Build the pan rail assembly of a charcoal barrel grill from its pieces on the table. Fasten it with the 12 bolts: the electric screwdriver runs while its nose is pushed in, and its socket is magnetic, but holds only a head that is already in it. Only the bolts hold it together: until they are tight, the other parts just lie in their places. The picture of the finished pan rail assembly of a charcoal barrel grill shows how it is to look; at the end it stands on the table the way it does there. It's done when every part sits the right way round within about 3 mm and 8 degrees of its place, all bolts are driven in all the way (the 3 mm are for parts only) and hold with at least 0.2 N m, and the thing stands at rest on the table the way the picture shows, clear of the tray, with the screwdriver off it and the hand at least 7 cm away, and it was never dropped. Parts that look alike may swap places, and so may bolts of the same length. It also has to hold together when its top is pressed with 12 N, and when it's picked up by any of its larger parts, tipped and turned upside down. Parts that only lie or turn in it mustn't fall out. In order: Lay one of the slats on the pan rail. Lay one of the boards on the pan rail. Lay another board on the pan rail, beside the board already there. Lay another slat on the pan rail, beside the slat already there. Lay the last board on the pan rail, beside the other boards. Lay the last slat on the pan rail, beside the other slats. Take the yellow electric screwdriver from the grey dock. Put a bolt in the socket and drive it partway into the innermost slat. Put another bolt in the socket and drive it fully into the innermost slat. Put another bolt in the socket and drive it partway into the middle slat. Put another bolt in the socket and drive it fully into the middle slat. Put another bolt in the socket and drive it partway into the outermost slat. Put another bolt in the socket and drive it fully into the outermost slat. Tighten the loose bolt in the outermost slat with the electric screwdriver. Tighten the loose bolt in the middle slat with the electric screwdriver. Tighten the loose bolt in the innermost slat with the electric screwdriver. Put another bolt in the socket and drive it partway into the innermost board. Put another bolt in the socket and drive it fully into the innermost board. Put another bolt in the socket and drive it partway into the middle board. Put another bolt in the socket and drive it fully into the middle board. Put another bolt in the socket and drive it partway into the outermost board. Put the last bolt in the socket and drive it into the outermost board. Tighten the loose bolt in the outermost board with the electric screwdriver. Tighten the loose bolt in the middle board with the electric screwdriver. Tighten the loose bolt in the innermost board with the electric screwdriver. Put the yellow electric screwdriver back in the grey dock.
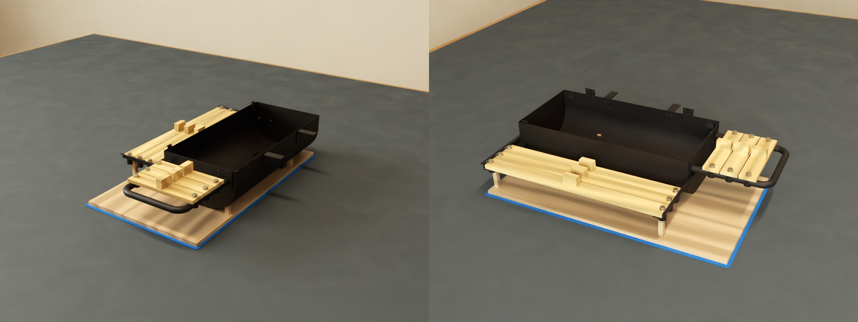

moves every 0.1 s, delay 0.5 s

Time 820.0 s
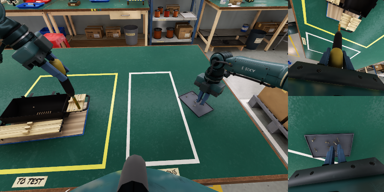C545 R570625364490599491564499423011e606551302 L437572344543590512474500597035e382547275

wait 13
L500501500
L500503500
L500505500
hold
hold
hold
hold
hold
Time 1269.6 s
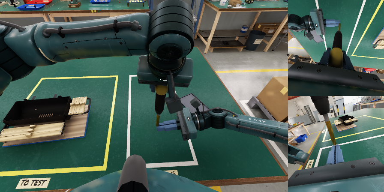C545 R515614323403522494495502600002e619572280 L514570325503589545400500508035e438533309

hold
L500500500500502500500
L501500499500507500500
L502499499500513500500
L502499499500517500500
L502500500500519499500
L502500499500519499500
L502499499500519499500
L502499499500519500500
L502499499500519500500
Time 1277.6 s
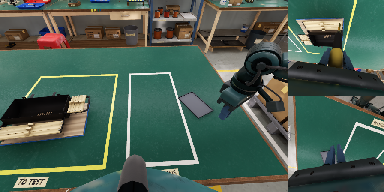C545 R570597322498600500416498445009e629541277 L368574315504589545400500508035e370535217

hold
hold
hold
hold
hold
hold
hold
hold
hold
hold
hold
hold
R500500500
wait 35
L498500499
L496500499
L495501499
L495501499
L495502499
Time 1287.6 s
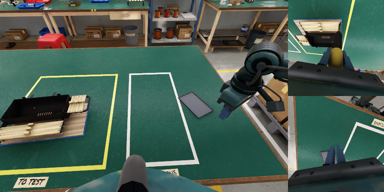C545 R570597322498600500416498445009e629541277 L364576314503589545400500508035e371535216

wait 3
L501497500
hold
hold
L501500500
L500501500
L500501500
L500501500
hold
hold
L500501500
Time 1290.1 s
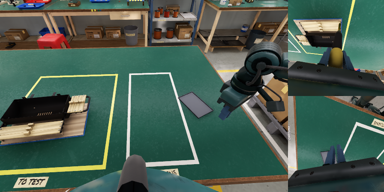C545 R570597322498600500416498445009e629541277 L365576314503589545400500508035e371535216

L503492500
L507494500
L508497500
hold
hold
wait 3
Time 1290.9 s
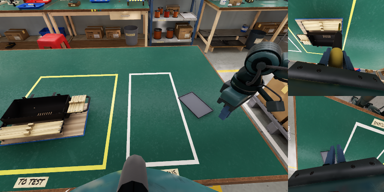C545 R570597322498600500416498445009e629541277 L366574314503589545400500508035e370535217

hold
hold
hold
hold
hold
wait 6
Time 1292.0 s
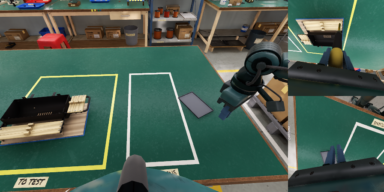C545 R570597322498600500416498445009e629541277 L367574314503589545400500508035e370535217

hold
hold
hold
hold
hold
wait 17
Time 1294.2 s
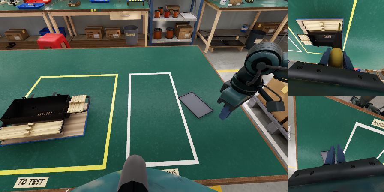C545 R570597322498600500416498445009e629541277 L367574314503589545400500508035e370535217

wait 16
L498500500
L496501500
L495502500
L495502500
L496502500
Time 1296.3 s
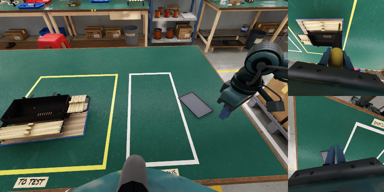C545 R570597322498600500416498445009e629541277 L367574314503589545400500508035e370535217

L498501500
L499501500
L500502500
L500502500
L500501500
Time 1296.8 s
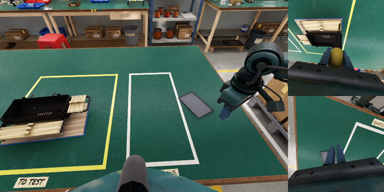C545 R570597322498600500416498445009e629541277 L365575314503589545400500508035e370535217

L500501499
hold
hold
L500499500
L501500500
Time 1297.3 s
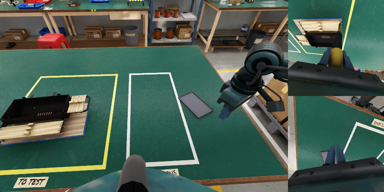C545 R570597322498600500416498445009e629541277 L365576315503589545400500508035e370535217

hold
L501501499
L500501499
L500502499
hold
L500499500
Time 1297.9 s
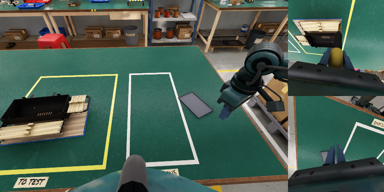C545 R570597322498600500416498445009e629541277 L365577315503589545400500508035e370535217

hold
hold
hold
hold
hold
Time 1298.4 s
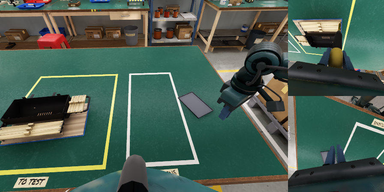C545 R570597322498600500416498445009e629541277 L365578314503589545400500508035e370535216

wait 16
L500500501
L499500502
L499500502
L499499502
L499499501
L499499499
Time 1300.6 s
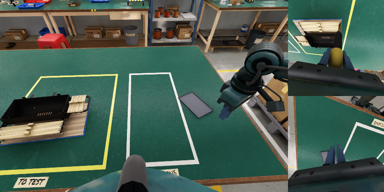C545 R570597322498600500416498445009e629541277 L365578314503589545400500508035e371535216

L500500498
L501500497
L501499497
hold
L500499498
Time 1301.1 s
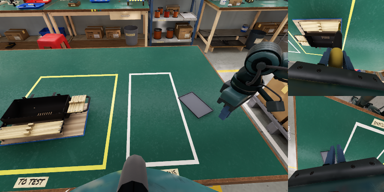C545 R570597322498600500416498445009e629541277 L364578315504590544400500508035e370535218

hold
hold
hold
hold
hold
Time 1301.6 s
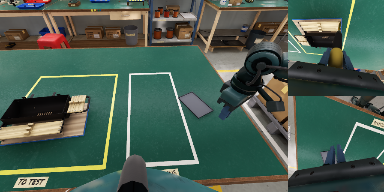C545 R570597322498600500416498445009e629541277 L364578314503589546400500508035e371535216

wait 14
L500500499
L499500500
L499500501
hold
L499500502
L499500502
L499500502
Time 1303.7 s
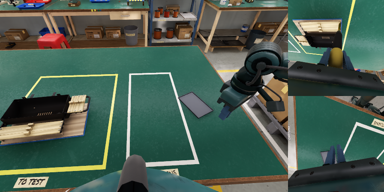C545 R570597322498600500416498445009e629541277 L364578314504589545400500508035e371535216

L500500502
hold
hold
hold
hold
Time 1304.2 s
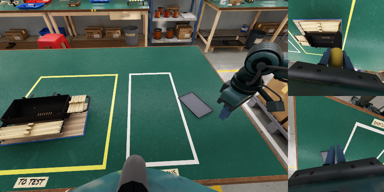C545 R570597322498600500416498445009e629541277 L364578315504590544400501508035e370535217

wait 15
L500501500
L501504499
L501506499
L501505499
hold
hold
hold
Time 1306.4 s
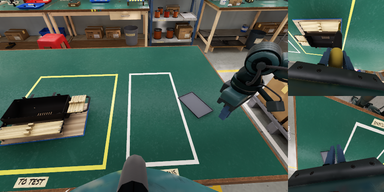C545 R570597322498600500416498445009e629541277 L364578315504590544400500508035e370535218

hold
hold
L500501501
L499499501
hold
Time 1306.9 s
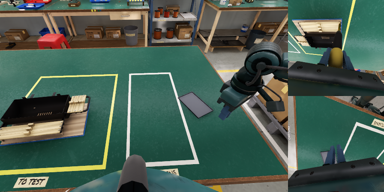C545 R570597322498600500416498445009e629541277 L364578315503589545400500508035e370535217

hold
L500501500
hold
hold
hold
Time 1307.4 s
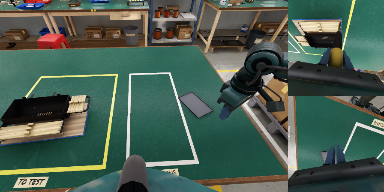C545 R570597322498600500416498445009e629541277 L364578315503589545400500508035e370535217

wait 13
L500502500
L500505500
L500506499
L500504500
L500503500
hold
hold
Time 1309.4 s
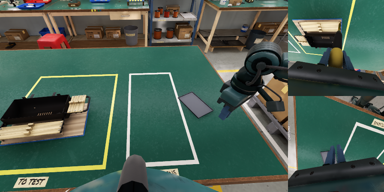C545 R570597322498600500416498445009e629541277 L364578315503589545400500508035e370535217

hold
hold
hold
hold
L500504500
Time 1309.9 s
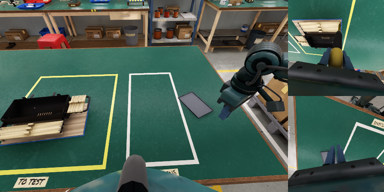C545 R570597322498600500416498445009e629541277 L364579315503589545400500508035e370535216

hold
hold
hold
hold
hold
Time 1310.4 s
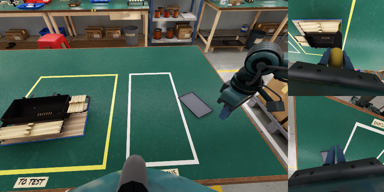C545 R570597322498600500416498445009e629541277 L364579315503589545400500508035e370535216

L500504500
hold
hold
hold
hold
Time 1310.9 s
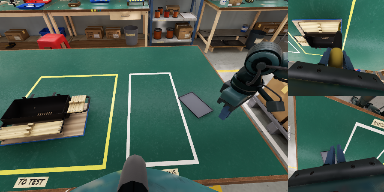C545 R570597322498600500416498445009e629541277 L364579315503589545400500508035e370535216

L499504500
hold
hold
L500504500
hold
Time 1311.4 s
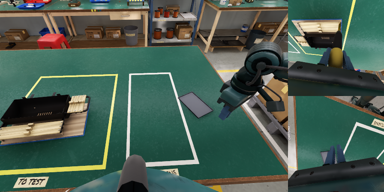C545 R570597322498600500416498445009e629541277 L365579315503589545400500508035e370535216

hold
hold
hold
hold
L500504500
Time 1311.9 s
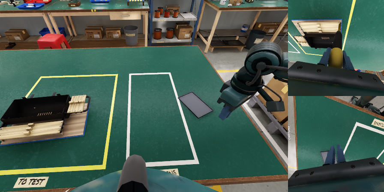C545 R570597322498600500416498445009e629541277 L364579315503589545400500508035e370535216

hold
hold
hold
hold
hold
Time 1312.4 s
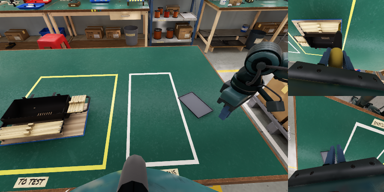C545 R570597322498600500416498445009e629541277 L364579315503589545400500508035e370535216

hold
hold
hold
L500503500
L499497499
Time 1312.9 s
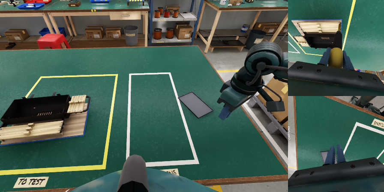C545 R570597322498600500416498445009e629541277 L364580315503589545400500508035e370535216

L500489499
L509484501
L521479503
L535487505
L543495506
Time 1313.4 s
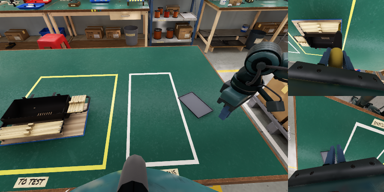C545 R570597322498600500416498445009e629541277 L364579315503589545400500508035e370535216

L549500507
L550501507
L551500508
L551498508
L550497509
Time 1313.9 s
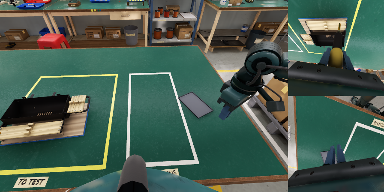C545 R570597322498600500416498445009e629541277 L375573316503589545400500508035e370535218

L549498508
L544499506
L539500505
L527502504
L516505502
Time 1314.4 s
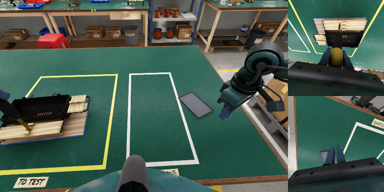C545 R570597322498600500416498445009e629541277 L401573320503590544400500508035e369538228

L506508500500501500500
L501509499
hold
hold
L500499500
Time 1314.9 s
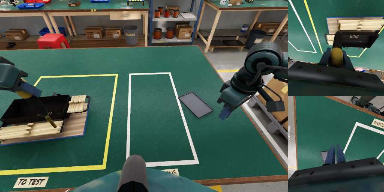C545 R570597322498600500416498445009e629541277 L420574323503589545400500508035e370544245

hold
hold
hold
hold
hold
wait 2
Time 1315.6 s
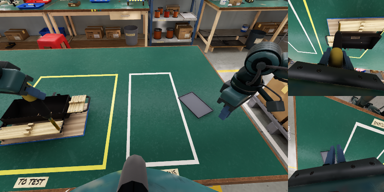C545 R570597322498600500416498445009e629541277 L421577324503589545400500508035e370544245

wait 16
L500501499
L500505499
L500508500
L500510500
L500509500
L500505500
hold
hold
hold
hold
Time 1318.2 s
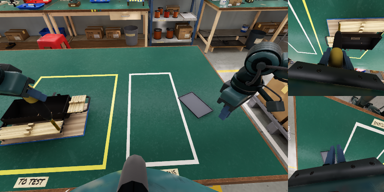C545 R570597322498600500416498445009e629541277 L420579324503589545400500508035e370545245

hold
L500504500
hold
hold
hold
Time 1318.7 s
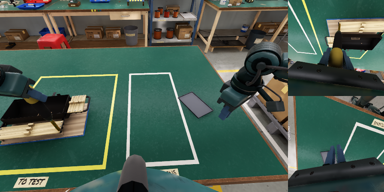C545 R570597322498600500416498445009e629541277 L420579323503589545400499508035e370545244

L500504500
hold
hold
L500504500
hold
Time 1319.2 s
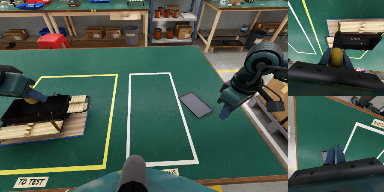C545 R570597322498600500416498445009e629541277 L420579323503589545400499508035e370545244

hold
L500504500
hold
hold
L500504500500500500500
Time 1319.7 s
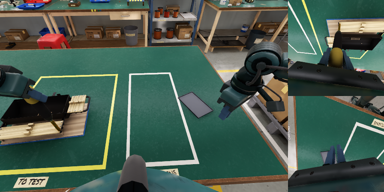C545 R570597322498600500416498445009e629541277 L420579323503589545400499508035e370545244

hold
hold
hold
hold
hold
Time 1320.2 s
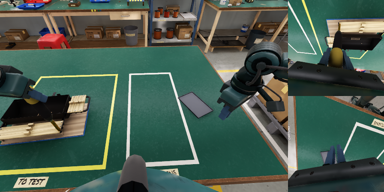C545 R570597322498600500416498445009e629541277 L420580323503589545400499508035e370545244

hold
Le502520504
Re500500500
Le502510501
L500503500
L500504501
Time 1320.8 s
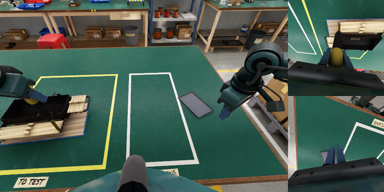C545 R570597322498600500416498445009e629541277 L420580323503589545400499508035e370545244

L500497501
L500492502
L498492508
L497490513
L499497511
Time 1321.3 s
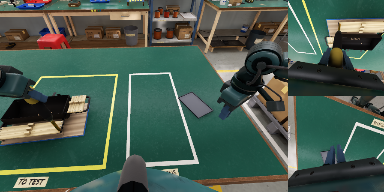C545 R570597322498600500416498445009e629541277 L420580323503589545400500508035e370550245

L499501506
hold
L500500500
hold
hold
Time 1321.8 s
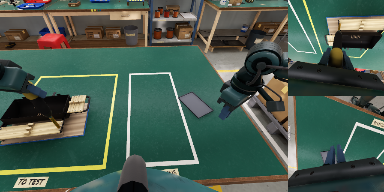C545 R570597322498600500416498445009e629540277 L420577326503589545400500508035e371551248

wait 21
L500501500
L500505500
L500508499
L500510499
hold
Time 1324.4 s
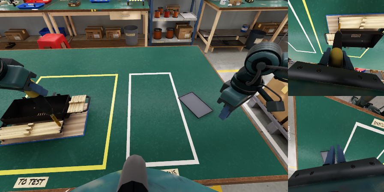C545 R570597322498600500416498445009e629540277 L420578328503589545400499508035e372552249

L499505500
hold
hold
hold
L498504500499500502500
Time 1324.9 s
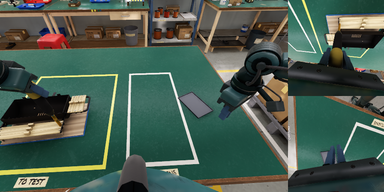C545 R570597322498600500416498445009e629541277 L420579328504589546400500508035e371552249

hold
L502505500
hold
hold
hold
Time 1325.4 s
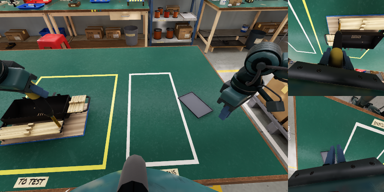C545 R570597322498600500416498445009e629541277 L419579328503590544400499508035e371552249

L500505501
hold
hold
hold
hold
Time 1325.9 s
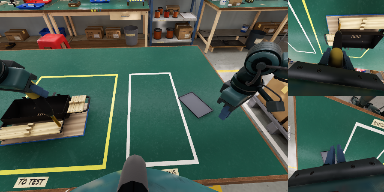C545 R570597322498600500416498445009e629541277 L419579328503589545400499508035e371552249

hold
hold
hold
hold
hold
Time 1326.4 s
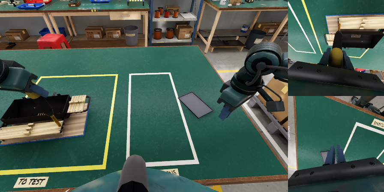C545 R570597322498600500416498445009e629541277 L419579328503589545400499508035e372552249

hold
hold
hold
hold
hold
